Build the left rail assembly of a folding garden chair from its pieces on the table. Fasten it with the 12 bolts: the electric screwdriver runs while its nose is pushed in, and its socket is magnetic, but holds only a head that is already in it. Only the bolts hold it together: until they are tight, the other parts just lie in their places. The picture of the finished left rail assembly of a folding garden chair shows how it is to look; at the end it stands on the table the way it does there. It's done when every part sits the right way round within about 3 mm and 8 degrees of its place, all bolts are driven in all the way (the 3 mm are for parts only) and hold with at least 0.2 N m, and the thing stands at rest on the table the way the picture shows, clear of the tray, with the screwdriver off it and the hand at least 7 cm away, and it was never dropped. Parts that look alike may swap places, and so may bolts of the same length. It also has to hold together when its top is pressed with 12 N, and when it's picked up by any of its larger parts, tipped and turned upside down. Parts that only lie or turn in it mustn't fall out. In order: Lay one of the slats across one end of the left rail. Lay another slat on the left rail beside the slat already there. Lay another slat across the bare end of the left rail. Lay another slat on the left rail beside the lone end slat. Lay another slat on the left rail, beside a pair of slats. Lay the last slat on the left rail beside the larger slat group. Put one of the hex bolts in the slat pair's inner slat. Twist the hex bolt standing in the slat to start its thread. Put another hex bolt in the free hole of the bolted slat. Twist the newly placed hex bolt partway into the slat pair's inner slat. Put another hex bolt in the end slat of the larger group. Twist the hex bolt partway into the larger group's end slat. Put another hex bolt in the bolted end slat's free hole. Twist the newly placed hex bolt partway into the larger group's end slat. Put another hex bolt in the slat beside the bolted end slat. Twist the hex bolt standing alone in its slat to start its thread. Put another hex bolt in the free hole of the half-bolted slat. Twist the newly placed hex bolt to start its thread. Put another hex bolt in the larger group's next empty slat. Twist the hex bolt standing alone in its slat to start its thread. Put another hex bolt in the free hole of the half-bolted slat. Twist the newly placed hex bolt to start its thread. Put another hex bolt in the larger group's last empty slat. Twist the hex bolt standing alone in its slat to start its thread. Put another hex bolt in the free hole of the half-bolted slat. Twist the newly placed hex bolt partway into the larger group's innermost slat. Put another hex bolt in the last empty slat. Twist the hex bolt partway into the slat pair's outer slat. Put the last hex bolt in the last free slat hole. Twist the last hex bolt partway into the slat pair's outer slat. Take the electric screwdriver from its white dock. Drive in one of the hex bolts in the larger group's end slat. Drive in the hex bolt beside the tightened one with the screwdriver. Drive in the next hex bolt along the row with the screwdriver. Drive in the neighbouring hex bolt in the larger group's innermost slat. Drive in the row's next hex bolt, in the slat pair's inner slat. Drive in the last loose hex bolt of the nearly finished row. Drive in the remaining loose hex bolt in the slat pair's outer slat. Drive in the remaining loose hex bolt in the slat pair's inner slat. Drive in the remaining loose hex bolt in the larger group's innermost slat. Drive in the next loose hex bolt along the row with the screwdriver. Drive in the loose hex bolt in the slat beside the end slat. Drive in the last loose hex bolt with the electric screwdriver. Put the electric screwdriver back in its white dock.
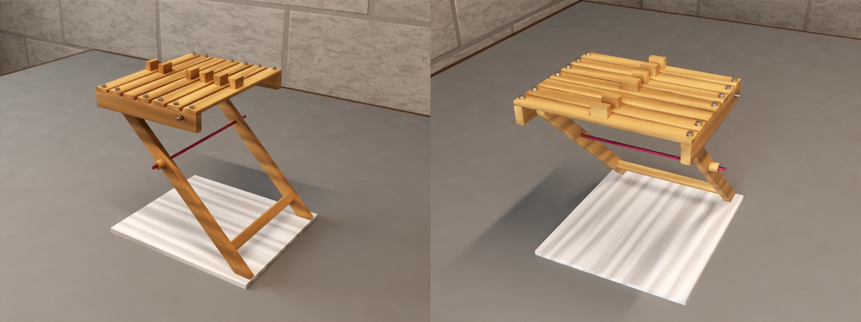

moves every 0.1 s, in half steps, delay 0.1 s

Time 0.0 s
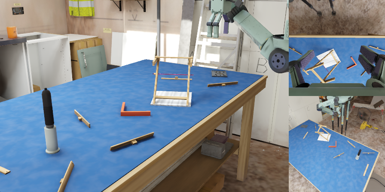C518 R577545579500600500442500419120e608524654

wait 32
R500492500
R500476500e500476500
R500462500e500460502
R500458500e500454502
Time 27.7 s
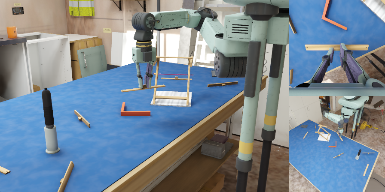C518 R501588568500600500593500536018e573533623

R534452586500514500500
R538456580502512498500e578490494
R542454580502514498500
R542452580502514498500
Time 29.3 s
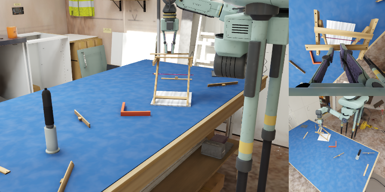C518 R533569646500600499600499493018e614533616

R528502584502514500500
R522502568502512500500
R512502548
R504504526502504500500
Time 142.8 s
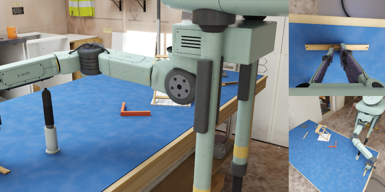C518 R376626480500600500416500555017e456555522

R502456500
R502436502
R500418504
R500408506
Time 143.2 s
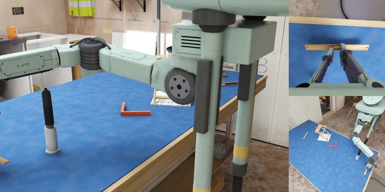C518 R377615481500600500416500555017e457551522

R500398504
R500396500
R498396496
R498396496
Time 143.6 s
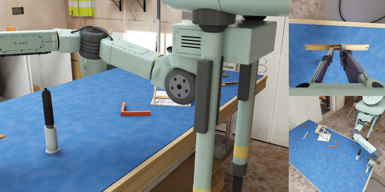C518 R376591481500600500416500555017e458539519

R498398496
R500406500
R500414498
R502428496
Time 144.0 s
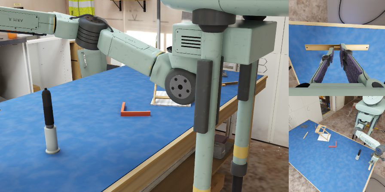C518 R376571481500600500416500555017e458530513

R500448496
R500466498
R500484500
hold
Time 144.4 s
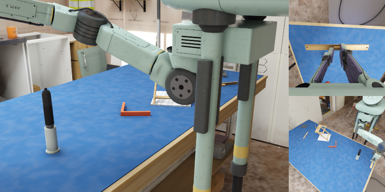C518 R376563480500600500416500555017e458527510

hold
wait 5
B500498500
B500496500
B499493500
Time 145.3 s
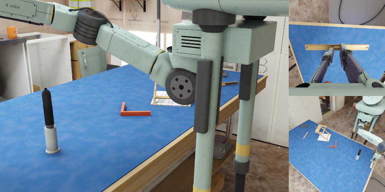C518 R377563480500600500416500555017e458527510

B499491500
B499488500
B499486500
B499483500
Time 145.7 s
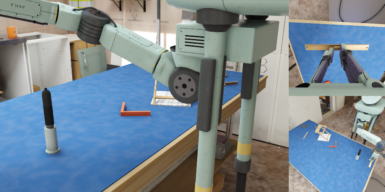C518 R380563484500600500416500555017e461527514

B499481500
B498479501
B498477501
B498475500
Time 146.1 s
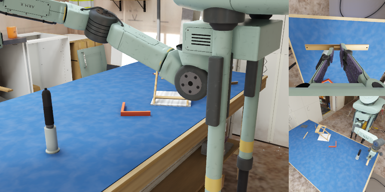C518 R386563490500600500416500555017e467527520

B498472500
B498470500
B497468500
B497467500
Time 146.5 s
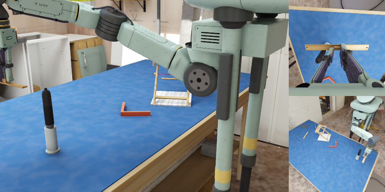C518 R394563500500600500416500555017e475527529

R500500500 B497465501
B497464501
B497461500
B497460500
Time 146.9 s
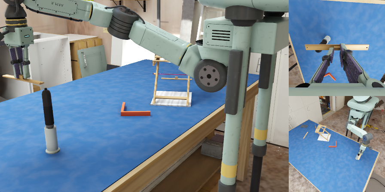C518 R402563509500600500416500555017e482527538

B497458500
B497458501
B497458501
B496455501
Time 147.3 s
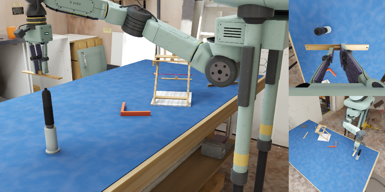C518 R413563523500600500416500555017e494527551

B496454500
B496454500
B497454500
B497453501
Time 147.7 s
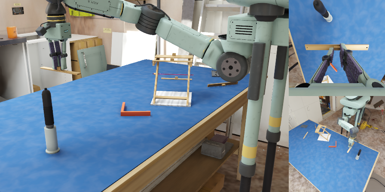C518 R428563539500600500416500554017e509527569

B496453501
B496452501
B496453500
B496452500
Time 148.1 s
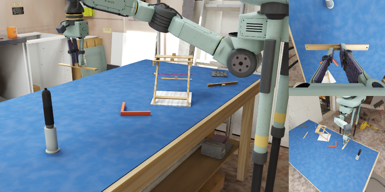C518 R441563554500600500416500554017e522527584

B496453500
B497454501
B497453501
B496453501
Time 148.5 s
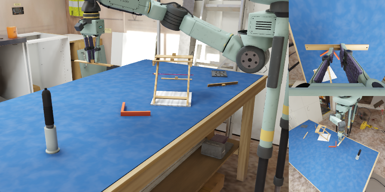C518 R452563567500600500416500554017e532527595

B496454500
B496455500
B497458500
B497458501
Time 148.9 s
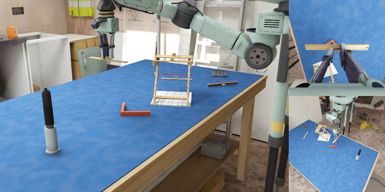C518 R466563583500600500416500554017e547527614

B497459501
B497460500
B497462500
B497463500
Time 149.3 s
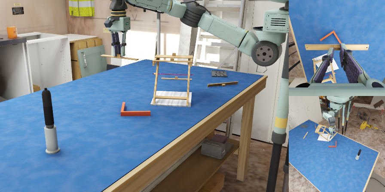C518 R475563595500600500416500554017e555527623

B497464501
B497466500
B497469500
B498471500
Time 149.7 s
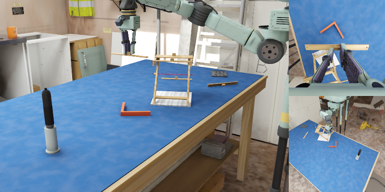C518 R486563607500600500416500554017e567527637

B498472501
B498474500
B498477500
B498479500
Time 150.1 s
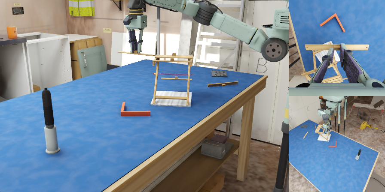C518 R493563615500600500416500554017e574527646

B499481501
B499483500
B499486500
B499488500
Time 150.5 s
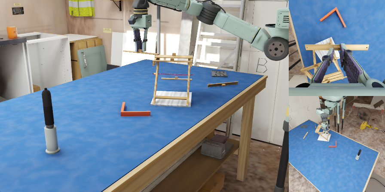C518 R498563621500600500416500554017e579527651

B499491500
B499493500
B500495500
hold
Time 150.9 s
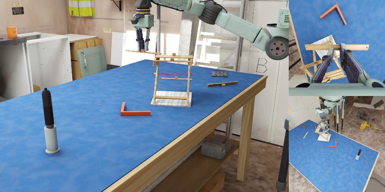C518 R500563623500600500416500554017e581527654

hold
hold
hold
hold
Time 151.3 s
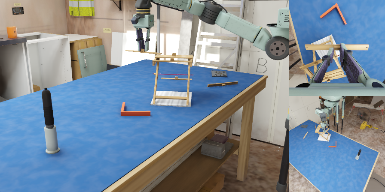C518 R500563623500600500416500554017e581527654

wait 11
R500498500
R500494500
R502486500
R502480500
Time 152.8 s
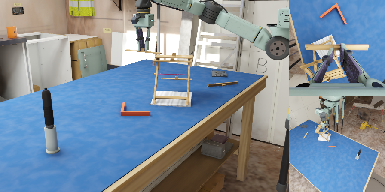C518 R500562623500600500416500554017e581526653

R510480504500496500500
R522484510500492500500
R540492518500488500500
R558506522500482500500
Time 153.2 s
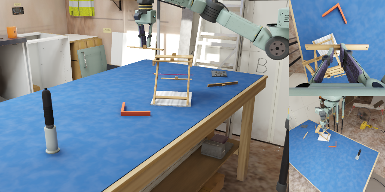C518 R504558625500600500413500549017e584524658

R574518526500476498500
R586528530500474498500
R590532532500472498500
R586532532498472498500
